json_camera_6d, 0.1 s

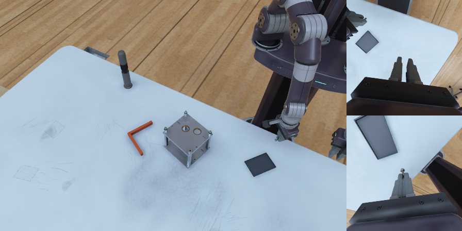R 464 95 1163, 11 55 83, -25 -79 56, 4. L 588 142 981, 0 58 82, 91 35 -25, 16. Base. Camera 1863, 0 -58 -81
{"right": {"position": [0.464, 0.095, 1.163], "rotation": [-0.961, 0.271, -0.054, -0.254, -0.790, 0.558], "gripper": 0.004}, "left": {"position": [0.588, 0.142, 0.981], "rotation": [0.425, -0.741, 0.520, 0.905, 0.346, -0.246], "gripper": 0.016}, "base": [0.000, 0.000, 0.000]}

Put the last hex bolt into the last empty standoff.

{"right": {"position": [0.464, 0.095, 1.163], "rotation": [-0.961, 0.272, -0.053, -0.255, -0.790, 0.558], "gripper": 0.000}, "left": {"position": [0.589, 0.142, 0.981], "rotation": [0.425, -0.741, 0.520, 0.905, 0.347, -0.246], "gripper": 0.016}, "base": [0.001, -0.003, 0.000]}
